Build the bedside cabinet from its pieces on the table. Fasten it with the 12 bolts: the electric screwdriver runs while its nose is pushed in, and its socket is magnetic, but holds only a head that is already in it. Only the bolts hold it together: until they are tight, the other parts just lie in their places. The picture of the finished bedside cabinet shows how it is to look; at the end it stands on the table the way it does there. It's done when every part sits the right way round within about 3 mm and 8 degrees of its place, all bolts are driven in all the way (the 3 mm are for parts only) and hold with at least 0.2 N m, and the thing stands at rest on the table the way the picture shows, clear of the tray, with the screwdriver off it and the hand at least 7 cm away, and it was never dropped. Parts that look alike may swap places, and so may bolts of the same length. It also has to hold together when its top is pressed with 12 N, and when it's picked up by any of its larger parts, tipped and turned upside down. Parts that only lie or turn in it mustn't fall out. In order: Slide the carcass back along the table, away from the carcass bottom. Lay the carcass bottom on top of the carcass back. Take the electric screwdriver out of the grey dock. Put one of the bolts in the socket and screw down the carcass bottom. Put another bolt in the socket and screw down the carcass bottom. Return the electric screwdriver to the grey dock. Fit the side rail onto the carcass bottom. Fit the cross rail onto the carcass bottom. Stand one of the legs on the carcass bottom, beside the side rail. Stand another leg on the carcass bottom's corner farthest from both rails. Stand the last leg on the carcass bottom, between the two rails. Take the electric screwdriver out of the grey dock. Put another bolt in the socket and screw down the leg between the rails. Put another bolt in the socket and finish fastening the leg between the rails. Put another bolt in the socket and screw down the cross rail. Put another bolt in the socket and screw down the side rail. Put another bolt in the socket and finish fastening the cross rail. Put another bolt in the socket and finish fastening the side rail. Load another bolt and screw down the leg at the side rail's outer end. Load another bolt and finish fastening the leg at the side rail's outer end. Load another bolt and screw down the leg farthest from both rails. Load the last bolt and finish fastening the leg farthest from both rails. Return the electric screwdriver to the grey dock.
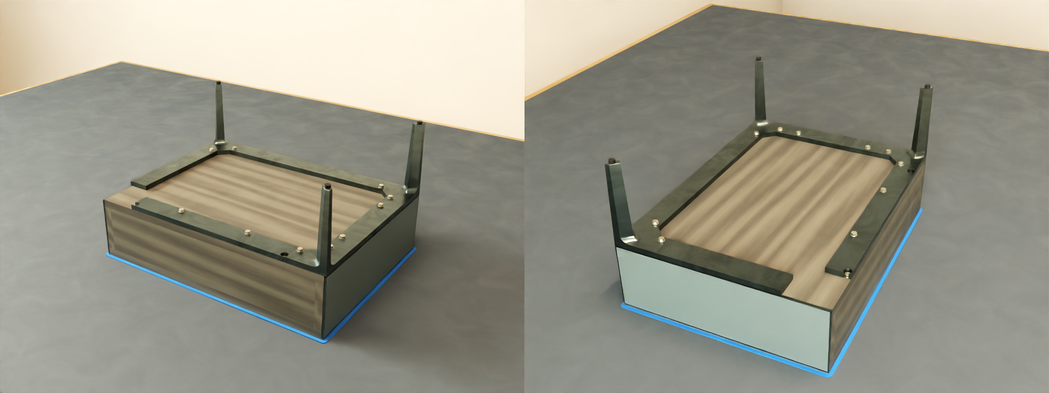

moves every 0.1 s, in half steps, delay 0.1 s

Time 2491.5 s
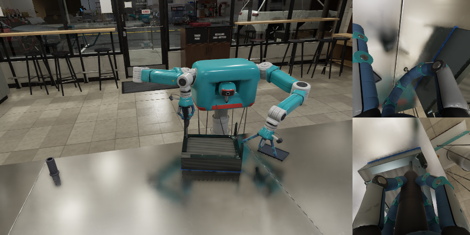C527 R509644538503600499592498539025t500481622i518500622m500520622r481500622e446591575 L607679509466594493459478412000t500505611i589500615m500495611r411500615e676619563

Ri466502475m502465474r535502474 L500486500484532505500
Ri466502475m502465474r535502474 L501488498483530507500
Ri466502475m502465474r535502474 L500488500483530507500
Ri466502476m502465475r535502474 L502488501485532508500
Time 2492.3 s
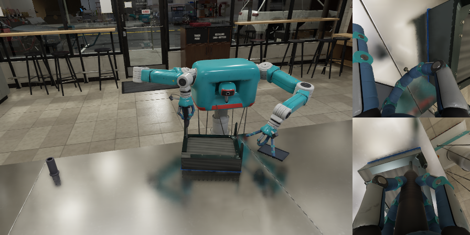C527 R509644538503600499592498539025t500481622i518500622m500520622r481500622e446591575 L607674509453588489427455449000t500505611i589500615m500495611r411500615e682621566

Ri466502476m502465475r535502474 L501488503483532507500
Ri466502476m502465475r535502474 L501488503483532507500
Ri466502475m502465474r535502474 L501488503483530507500
Ri466502475m502465474r535502474 L503488504483530507500
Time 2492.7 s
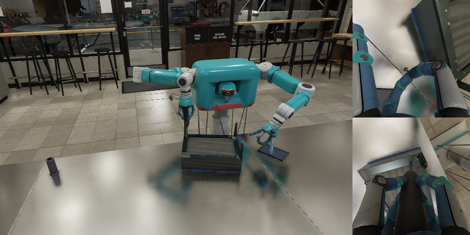C527 R509644538503600499592498539025t500481622i518500622m500520622r481500622e446591575 L607672510447584490421447471000t500505611i589500615m500495611r411500615e684623568

Ri466502476m502465475r535502474 L503488504481530506500
Ri466502476m502465475r535502474 L499490506479528505500
Ri466502476m502465475r535502474 L500490509479526505500
Ri466502475m502465474r535502474 L502492510477526506500
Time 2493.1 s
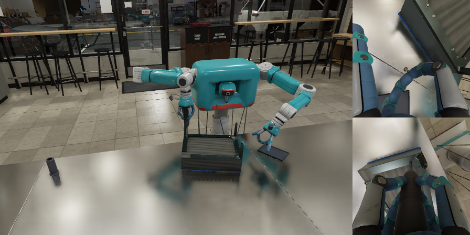C527 R509644538503600499592498539025t500481622i518500622m500520622r481500622e446591575 L607670511441580489420440500000t500505611i589500615m500495611r411500615e687625570

Ri466502475m502465474r535502474 L502494510477526506500
Ri466502476m502465475r535502474 L503492508477526506500
Ri466502475m502465474r535502474 L503492508477528506500
Ri466502476m502465475r535502474 L504494509477526506500
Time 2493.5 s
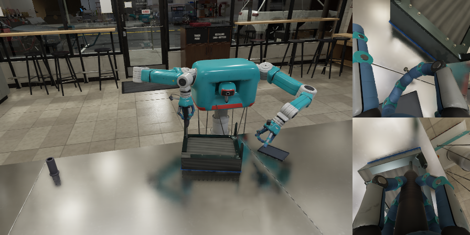C527 R509644538503600499592498539025t500481622i518500622m500520622r481500622e446591575 L608669513435575488425439528000t500505611i589500615m500495611r411500615e691628573

Ri466502475m502465474r535502474 L504494509477526506500
Ri466502476m502465475r535502474 L503492508475526505500
Ri466502475m502465474r535502474 L503492508475526505500
Ri466502476m502465475r535502474 L502494510475526505500
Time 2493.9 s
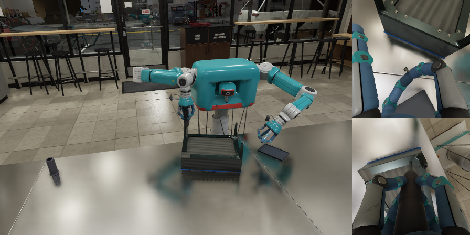C527 R509644538503600499592498539025t500481622i518500622m500520622r481500622e446591575 L609668515430570488436444553000t500505611i589500615m500495611r411500615e693631576

Ri466502476m502465475r535502474 L502494510474524507500
Ri466502475m502465474r535502474 L503494508474522507500
Ri466502475m502465474r535502474 L504492509473522504500
Ri466502475m502465474r535502474 L503492511471522503500
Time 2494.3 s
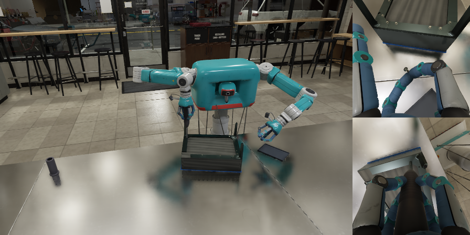C527 R509644538503600499592498539025t500481622i518500622m500520622r481500622e446591575 L609668517425565487447453571000t500505611i589500615m500495611r411500615e695634578

Ri466502476m502465475r535502474 L503492511472520506500
Ri466502476m502465475r535502474 L503492508472520506500
Ri466502475m502465474r535502474 L503492508470520505500
Ri466502475m502465474r535502474 L503492508470520505500
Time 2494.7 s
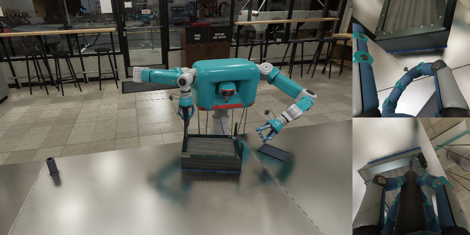C527 R509644538503600499592498539025t500481622i518500622m500520622r481500622e446591575 L610666518421559486461469587000t500505611i589500615m500495611r411500615e697637582

Ri466502475m502465475r535502474 L503492508470520505500
Ri466502476m502465475r535502474 L501494507472522506500
Ri466502475m502465474r535502474 L501494507475520505500t500497499
Ri466502475m502465474r535502474 L503494508476516503500
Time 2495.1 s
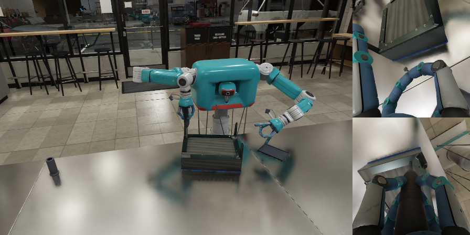C527 R509644538503600499592498539025t500481622i518500622m500520622r481500622e446591575 L611665520416553486478491597000t500505611i589500615m500495611r411500615e698642585

Ri466502475m502465474r535502474 L502494505482512504500
Ri466502476m502465475r535502474 L501496503490508502500
Ri466502476m502465475r535502474 L500498500496504500500
Ri466502475m502465474r535502474 Lt500498498m500506495
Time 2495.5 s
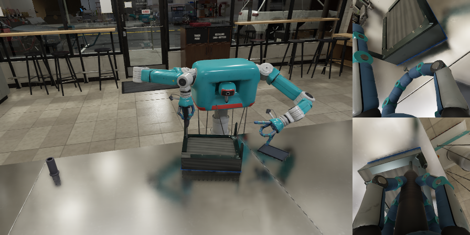C527 R509644538503600499592498539025t500481622i518500622m500520622r481500622e446591575 L611665521414550487485500599000t500504611i589500615m500494611r411500615e698644587

Ri466502475m502465474r535502474
Ri466502475m502465474r535502474
Ri466502476m502465475r535502474
Ri466502476m502465475r535502474
Ri466502475m502465474r535502474
Ri466502475m502465474r535502474
Ri466502475m502465474r535502474
Ri466502476m502465475r535502474
Ri466502476m502465475r535502474
Ri466502475m502465474r535502474
Ri466502475m502465474r535502474
Ri466502475m502465474r535502474
Ri466502476m502465475r535502474
Ri466502476m502465475r535502474
Ri466502475m502465474r535502474
Ri466502475m502465474r535502474
R499502502i466502475m502465474r535502474
R499488502i466502476m502465475r535502474
R502462501i466502475m502465474r535502474
